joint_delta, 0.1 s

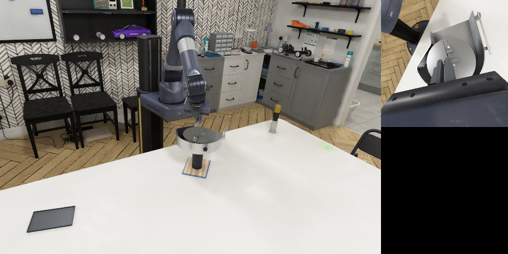R joints 28 43 80 13 82 25, 437 -142 264, -25 39 -89, 84 54 0, 6. Torso joints 585. Base. Camera 1176 -892 776, -64 61 -46, 67 74 5

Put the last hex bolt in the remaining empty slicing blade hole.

R490480528494468508494 B500500500
